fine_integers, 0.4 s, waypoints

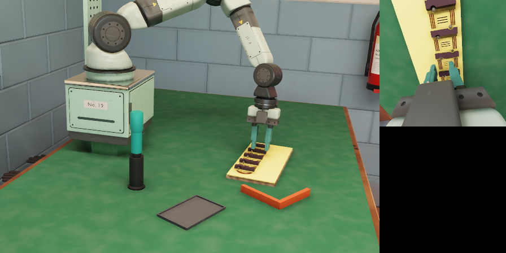R 482 31 48, -1 -14 -99, -100 9 0, 32. Camera 577 -1385 552, -21 93 -31, 97 24 4
48175,3068,4802,20509,-22422,1486,3181

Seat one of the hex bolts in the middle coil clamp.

48360,2802,4122,20056,-22794,1463,3181
